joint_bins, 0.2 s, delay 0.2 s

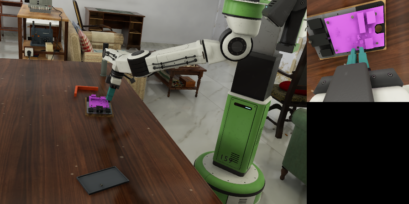R joints 63 67 83 60 -54 -82 -81, 295 -616 47, 16 -16 -97, -68 -73 0, 10. Torso joints 430. Base. Camera 1428 366 629, -79 -49 -36, -57 81 13

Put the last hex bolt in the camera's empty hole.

106 129 131 151 121 117 109 87 126 128 128 128
